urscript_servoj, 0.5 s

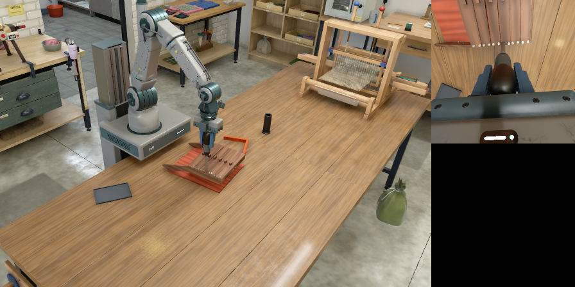R joints 12 12 11 120 -7 47 -94, 461 -23 987, 1 -4 -100, 99 14 0, 34. Torso joints 506. Base. Camera 1274 -1059 1863, -50 67 -55, 78 62 4
servoj([0.2106, 0.2167, 0.1991, 2.1026, -0.1210, 0.8231, -1.6460])
rq_move(176)
set_torso([0.506])
set_base([0.000, 0.000, 0.0000])

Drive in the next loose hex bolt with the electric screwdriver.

servoj([0.0726, 0.2120, 0.1897, 2.1284, -0.3136, 0.8199, -1.3847])
rq_move(199)
set_base([0.000, 0.000, -0.0001])
